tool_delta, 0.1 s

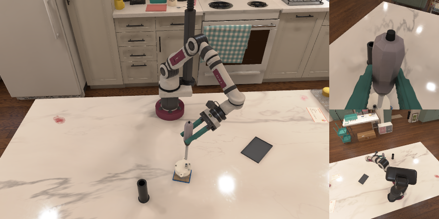R 71 721 687, -80 51 -31, -37 -1 93, 32. Camera 964, -1 64 77, 100 2 0

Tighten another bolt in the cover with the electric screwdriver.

R493495488500500500469
